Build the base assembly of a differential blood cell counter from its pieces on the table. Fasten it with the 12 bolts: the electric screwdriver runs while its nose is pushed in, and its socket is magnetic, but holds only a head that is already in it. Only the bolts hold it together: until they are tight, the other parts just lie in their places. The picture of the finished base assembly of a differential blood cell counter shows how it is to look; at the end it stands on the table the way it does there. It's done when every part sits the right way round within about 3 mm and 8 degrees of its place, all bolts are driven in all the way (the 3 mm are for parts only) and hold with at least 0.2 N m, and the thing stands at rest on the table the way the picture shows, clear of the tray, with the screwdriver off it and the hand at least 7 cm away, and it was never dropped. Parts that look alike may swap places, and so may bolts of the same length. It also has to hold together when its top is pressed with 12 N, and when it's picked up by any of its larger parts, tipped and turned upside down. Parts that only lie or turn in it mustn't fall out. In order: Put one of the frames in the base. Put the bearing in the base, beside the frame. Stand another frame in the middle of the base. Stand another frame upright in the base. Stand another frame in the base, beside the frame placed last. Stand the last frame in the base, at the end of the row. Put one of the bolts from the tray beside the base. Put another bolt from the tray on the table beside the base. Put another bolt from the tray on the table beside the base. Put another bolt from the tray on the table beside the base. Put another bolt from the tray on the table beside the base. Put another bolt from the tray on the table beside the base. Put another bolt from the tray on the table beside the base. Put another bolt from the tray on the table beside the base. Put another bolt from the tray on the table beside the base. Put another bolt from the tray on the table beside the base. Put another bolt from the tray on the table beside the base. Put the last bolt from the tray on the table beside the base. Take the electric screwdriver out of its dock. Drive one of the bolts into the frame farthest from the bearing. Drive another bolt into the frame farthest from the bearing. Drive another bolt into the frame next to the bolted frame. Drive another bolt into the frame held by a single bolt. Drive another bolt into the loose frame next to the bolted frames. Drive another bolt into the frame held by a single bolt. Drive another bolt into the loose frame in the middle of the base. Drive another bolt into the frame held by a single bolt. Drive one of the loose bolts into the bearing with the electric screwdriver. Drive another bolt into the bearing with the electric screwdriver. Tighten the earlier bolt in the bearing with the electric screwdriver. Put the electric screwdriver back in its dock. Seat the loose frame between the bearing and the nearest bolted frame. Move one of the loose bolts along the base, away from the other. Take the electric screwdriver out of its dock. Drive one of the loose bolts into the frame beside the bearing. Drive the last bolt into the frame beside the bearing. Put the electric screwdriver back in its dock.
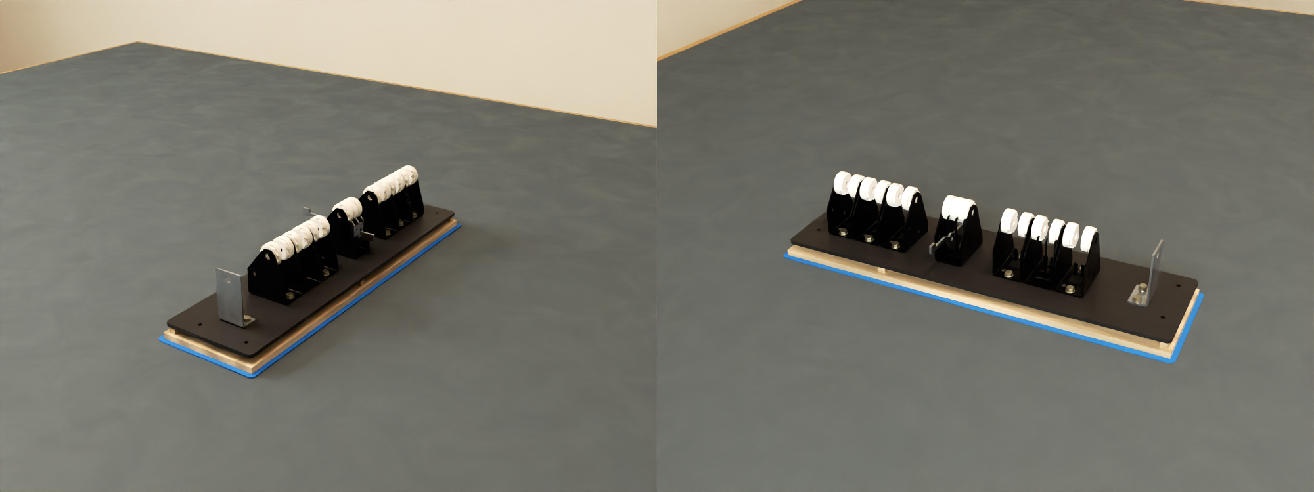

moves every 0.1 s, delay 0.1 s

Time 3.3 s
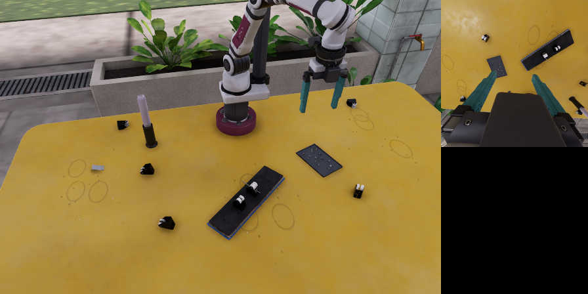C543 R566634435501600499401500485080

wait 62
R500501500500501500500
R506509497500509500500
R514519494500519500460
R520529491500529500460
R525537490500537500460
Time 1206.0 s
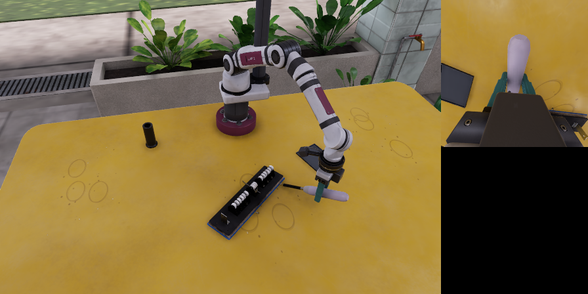C543 R577705415502600503436504423030

R501499500
hold
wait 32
R500500500499501501500
R499502499496503507500
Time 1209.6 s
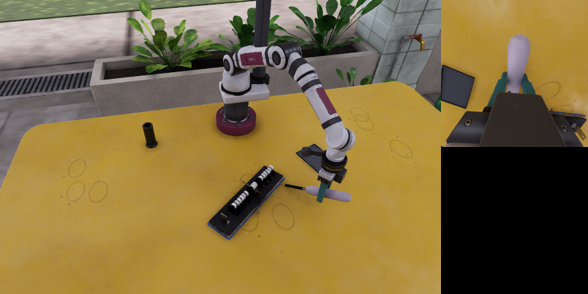C543 R578704414502600503436504423030

R498503498493505512500
R497503498491506513500
R498503499491506511500
R499501499
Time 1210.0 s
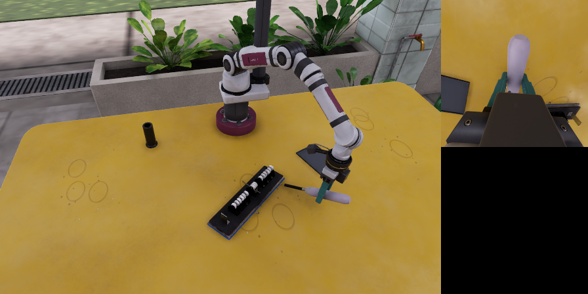C543 R576706414488599494432487428030

R500498500
R500498500
hold
hold
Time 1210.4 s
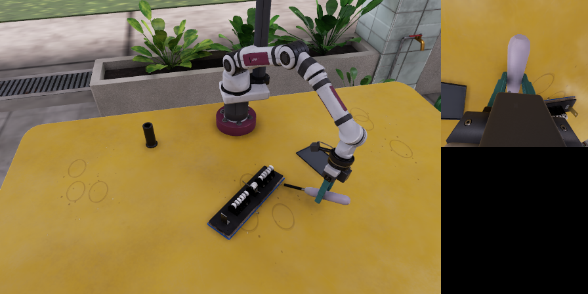C543 R576706413483598490430481431030

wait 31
R498502502
R496504504
R496504503
R496502502500500501500
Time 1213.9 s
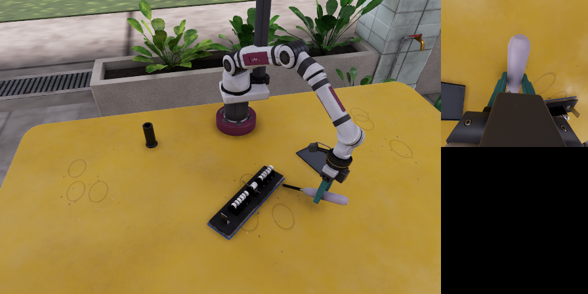C543 R575708414483598490430481431030

R498501501
R499501501
hold
R499500500
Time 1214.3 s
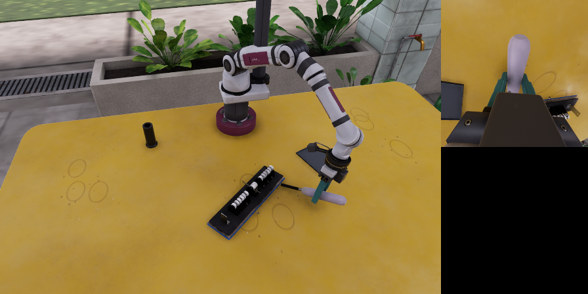C543 R574708415481598491431480431029

R499500500
R498500501
hold
R498501501
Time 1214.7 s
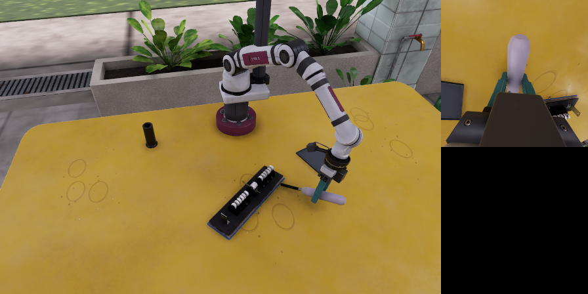C543 R574708415482598490430480431029

R497501502
hold
R499500501
R500499499
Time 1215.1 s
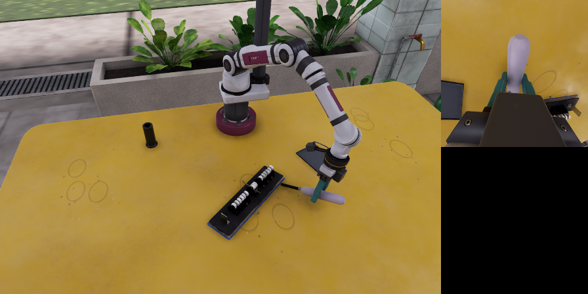C543 R573708415482598490430480431029

R503498497
R506497495
R508497495
R507496495
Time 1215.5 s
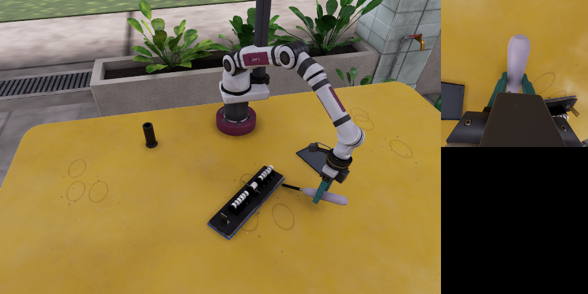C543 R575707414482598490430480431029

R504497497
hold
hold
hold
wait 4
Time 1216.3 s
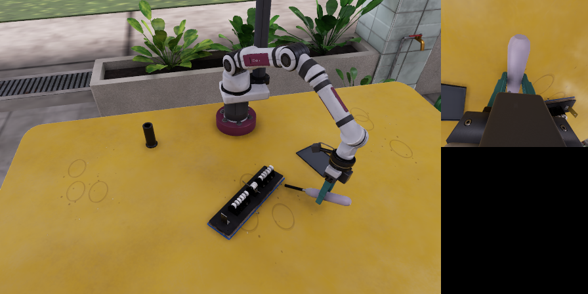C543 R577707413482598490430480431029

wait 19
R503500502503497499500
R506502506506492498500
R508503511510487497500
R510503516512483496500
R511502519513481495500
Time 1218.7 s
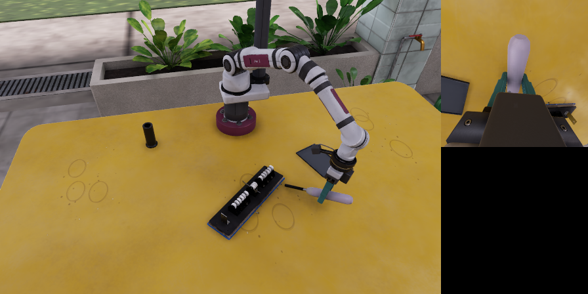C543 R579708417486599499441491420029

R511500519514480494500
R509498520514480493500
R506496520513481492500
R503495517511484493500
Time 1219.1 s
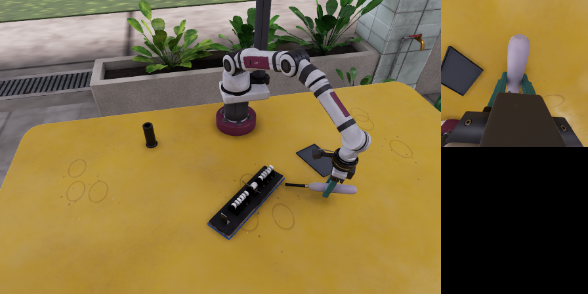C543 R584708424493599513465510407029

R500496513508488494500
R499497508505492496500
hold
R500499501
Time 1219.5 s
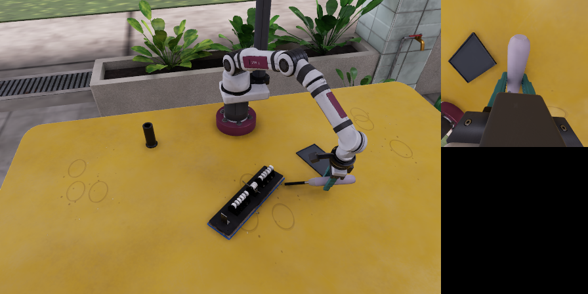C543 R584707430498597525485524404029

hold
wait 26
R499500500
R497503501
R496504502
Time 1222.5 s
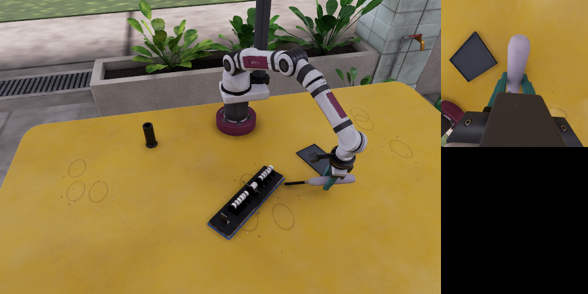C543 R584707431498597525485524404029

R496503502
R497501501
R498501501
R498500501
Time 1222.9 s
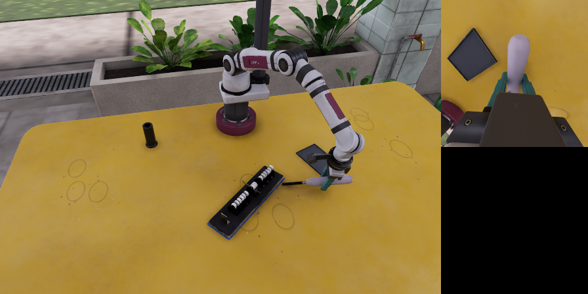C543 R583708431497597525485524404029

R498500501
hold
R499500499
R498500499
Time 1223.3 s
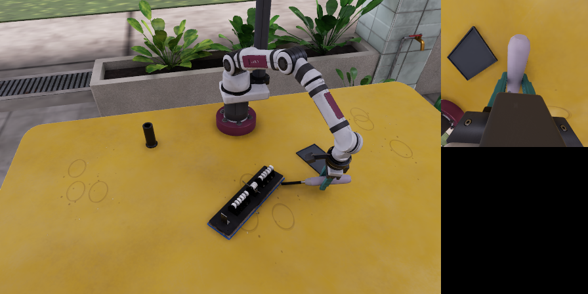C543 R582708432497597525485524404029

R498500500
hold
R499501500
R499500500
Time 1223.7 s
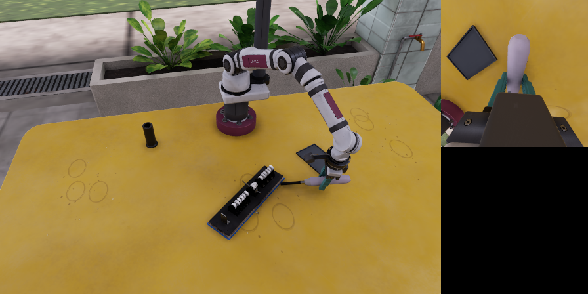C543 R581708432498597525485524404029

R500499500
R503498499
R506498499
R507497498
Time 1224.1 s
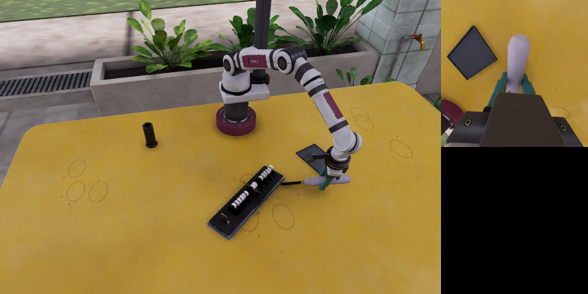C543 R582708432498597525485524404029

R508496498
R507496498
hold
hold
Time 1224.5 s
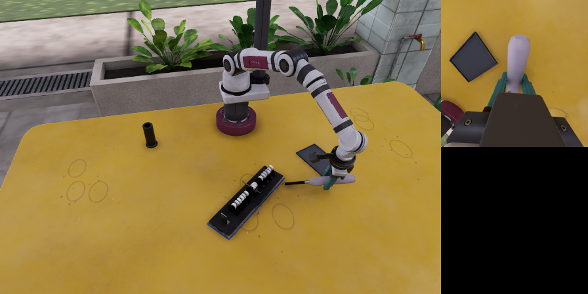C543 R585707431498597525485524404029

hold
hold
hold
hold
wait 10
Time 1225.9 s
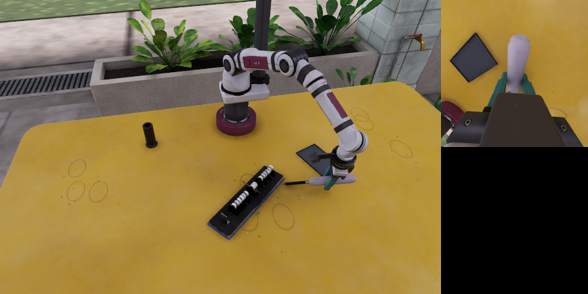C543 R585707431498597525485524404029

hold
hold
hold
hold
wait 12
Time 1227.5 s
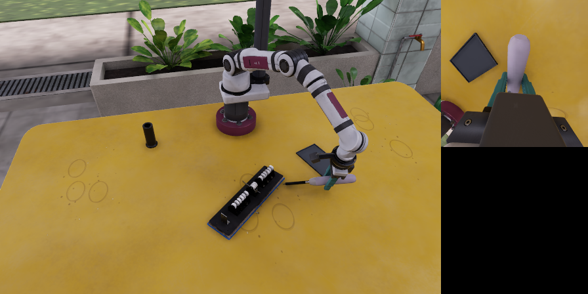C543 R585707431498597525485524404029

hold
hold
hold
hold
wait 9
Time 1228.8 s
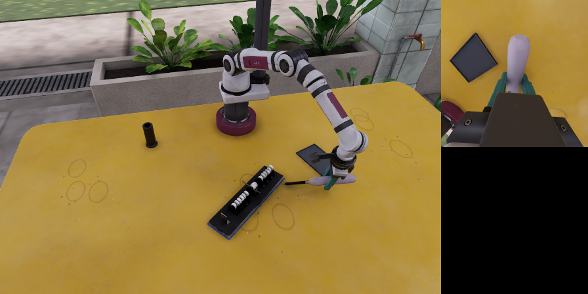C543 R585707431498597525485524404029

hold
R501494500
R501488501
R500484501
R499483501
R494484498499505504500
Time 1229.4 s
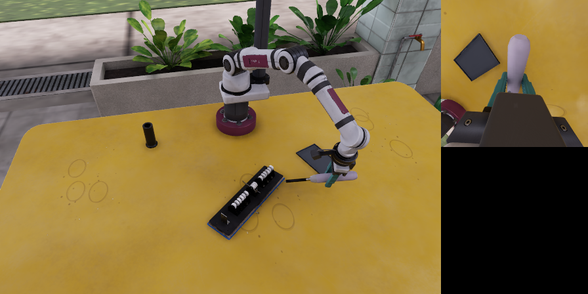C543 R585702431498597525485524404029

R488486495498512508500
R481489493497517511500
R475491492496521514500
R471492493495523516500
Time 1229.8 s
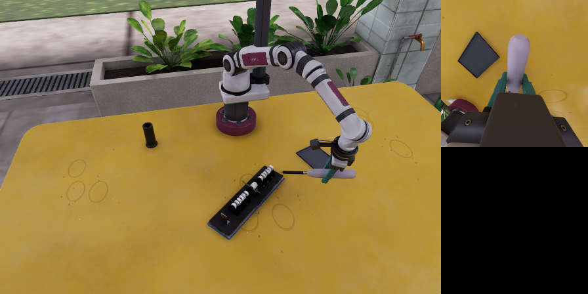C543 R580697429492597523468519407029

R469492494493523516500
R468493494492523516500
R467493493492523516500
R468493493491523515500
